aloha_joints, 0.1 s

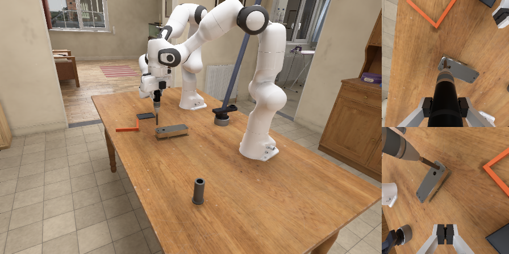R joints -7 -7 28 156 73 41 -74, 415 -164 169, -1 62 -79, 55 -65 -52, 3. L joints 23 6 20 124 -3 50 -23, 464 -11 251, 0 0 -100, -92 -38 0, 37. Camera 879 1028 630, -47 -76 -45, -87 50 6
[0.399, 0.103, 0.349, 2.167, -0.048, 0.881, -0.399, 0.46, -0.121, -0.130, 0.492, 2.727, 1.274, 0.715, -1.299, 0.03]

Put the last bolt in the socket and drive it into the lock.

[0.399, 0.102, 0.349, 2.166, -0.047, 0.884, -0.400, 0.34, -0.116, -0.074, 0.483, 2.713, 1.391, 0.760, -1.122, 0.00]
